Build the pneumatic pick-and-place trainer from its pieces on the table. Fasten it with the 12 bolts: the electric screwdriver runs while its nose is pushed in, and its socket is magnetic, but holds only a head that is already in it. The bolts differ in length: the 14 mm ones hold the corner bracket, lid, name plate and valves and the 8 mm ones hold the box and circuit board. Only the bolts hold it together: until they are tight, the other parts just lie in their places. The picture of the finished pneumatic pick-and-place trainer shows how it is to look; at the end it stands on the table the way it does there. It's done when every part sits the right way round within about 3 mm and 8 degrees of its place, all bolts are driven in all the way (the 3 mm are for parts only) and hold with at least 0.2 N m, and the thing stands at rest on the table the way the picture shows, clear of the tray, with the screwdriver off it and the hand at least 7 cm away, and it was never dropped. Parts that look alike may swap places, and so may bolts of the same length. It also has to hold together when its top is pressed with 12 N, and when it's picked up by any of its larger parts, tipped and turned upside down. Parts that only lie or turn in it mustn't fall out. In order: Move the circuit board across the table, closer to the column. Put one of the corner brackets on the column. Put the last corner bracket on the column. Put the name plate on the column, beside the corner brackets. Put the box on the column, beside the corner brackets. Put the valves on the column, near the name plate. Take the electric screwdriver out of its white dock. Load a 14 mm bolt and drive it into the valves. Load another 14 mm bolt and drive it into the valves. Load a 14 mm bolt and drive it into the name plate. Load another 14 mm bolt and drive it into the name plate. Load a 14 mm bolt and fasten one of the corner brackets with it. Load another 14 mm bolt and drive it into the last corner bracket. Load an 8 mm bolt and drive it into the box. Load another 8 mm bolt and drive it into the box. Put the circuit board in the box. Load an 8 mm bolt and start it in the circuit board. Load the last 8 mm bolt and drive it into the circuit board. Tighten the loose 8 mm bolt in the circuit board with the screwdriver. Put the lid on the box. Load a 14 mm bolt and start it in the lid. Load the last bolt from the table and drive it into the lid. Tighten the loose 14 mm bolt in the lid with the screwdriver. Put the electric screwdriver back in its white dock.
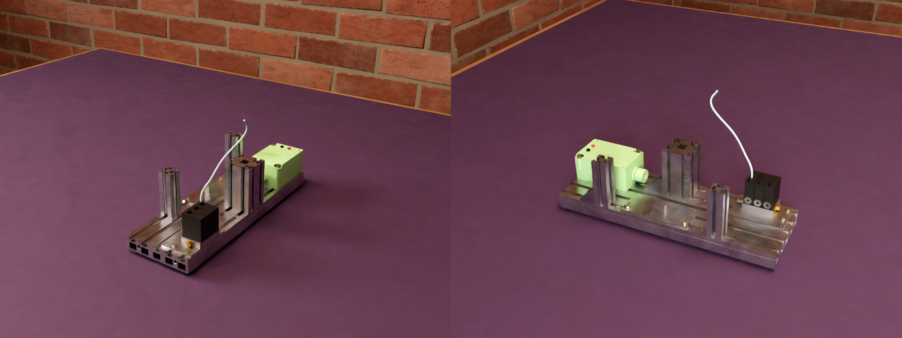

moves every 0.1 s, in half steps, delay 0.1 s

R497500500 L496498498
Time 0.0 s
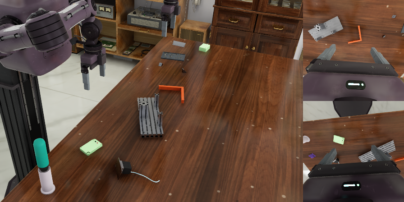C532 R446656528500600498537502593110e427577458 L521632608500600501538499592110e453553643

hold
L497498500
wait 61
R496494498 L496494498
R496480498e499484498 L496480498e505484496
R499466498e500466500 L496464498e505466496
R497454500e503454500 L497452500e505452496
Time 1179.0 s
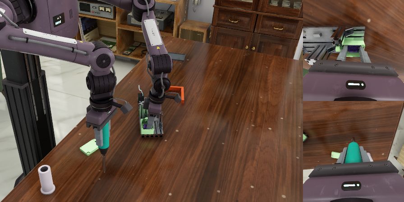C532 R463666452500600500463500407036e397569433 L501705525484599499497498400037e490597585

hold
hold
hold
hold
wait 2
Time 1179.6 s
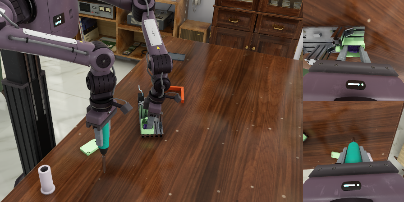C532 R463666452500600500463500407036e397569433 L501705525484599499497498400037e490597585

L497500503500502500500
L497504503
L497504503
L497504503
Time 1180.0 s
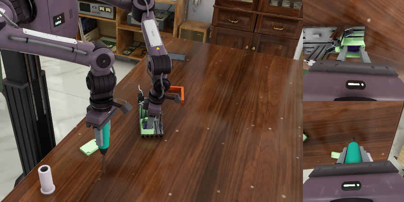C532 R463666452500600500463500407036e397569433 L501706525484599499496499400037e490597584

hold
L500502503
L500502503
L497502503
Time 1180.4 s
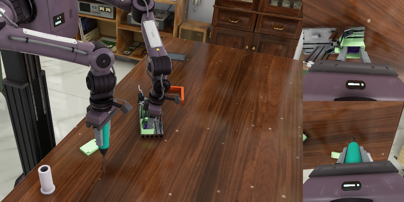C532 R463666452500600500463500407036e398569433 L501706524484599499496499400037e490598584

hold
hold
L497502503500500500463
hold
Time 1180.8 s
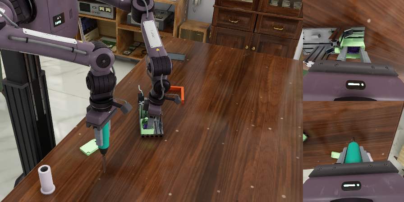C532 R463666452500600500463500407036e398569433 L501706524484599499496499400037e489598584

hold
hold
hold
hold
